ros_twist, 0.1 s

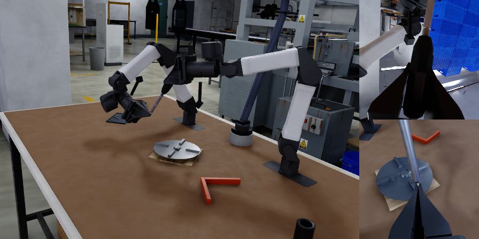R 388 -148 139, -9 92 -39, 96 18 20, 1. L 349 -79 280, 47 -87 -14, 88 47 3, 29. Camera 1032 922 531, -57 -76 -31, -81 58 6

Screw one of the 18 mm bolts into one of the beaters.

right_twist: {linear: {x: 0.000, y: 0.000, z: 0.000}, angular: {x: 0.00, y: 0.00, z: 0.00}}
right_gripper: {position: 0.000}
left_twist: {linear: {x: 0.000, y: 0.000, z: 0.000}, angular: {x: 0.00, y: 0.00, z: 0.00}}
left_gripper: {position: 0.019}
